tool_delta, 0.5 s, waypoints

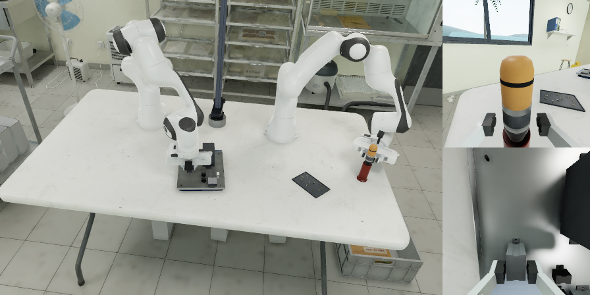R -110 1030 1215, -1 98 21, 100 0 4, 26. L 710 954 1227, -58 -5 -81, -81 0 58, 52. Camera 1075, 2 60 80, 100 -4 0

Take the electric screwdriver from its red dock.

R505502473499500498500 L500500513500501499460
